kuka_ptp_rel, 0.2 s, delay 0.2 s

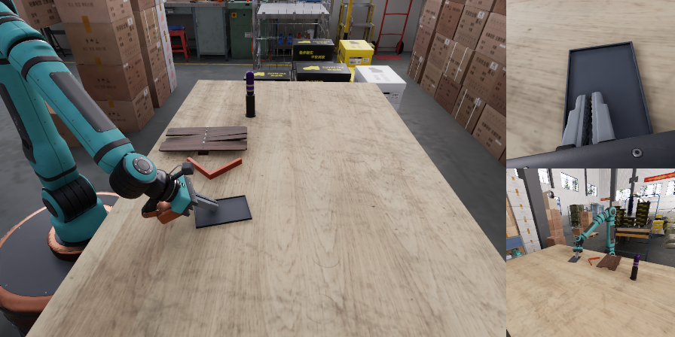R joints 42 -4 133 71 41 72, 568 -277 18, 75 16 -64, 21 -98 1, 6. Base. Camera 601 -898 572, 10 81 -58, 99 -14 -1

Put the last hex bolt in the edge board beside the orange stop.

PTP_REL {A1 -0.24, A2 -0.28, A3 -3.82, A4 -9.74, A5 5.74, A6 5.63}
GRIP(0.0)
